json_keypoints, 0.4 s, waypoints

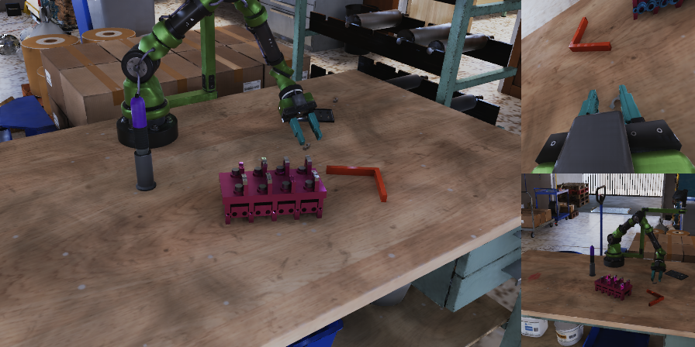R 299 350 35, 79 -9 -60, -24 -96 -17, 40. Camera 1270 -463 631, -72 49 -49, 55 84 2
{"arm": {"points": [203.6, 361.1, 107.4, 305.9, 378.7, 40.1, 291.5, 321.4, 29.9]}}

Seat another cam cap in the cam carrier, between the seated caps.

{"arm": {"points": [209.6, 394.5, 106.4, 315.7, 375.6, 45.7, 280.6, 330.0, 28.4]}}
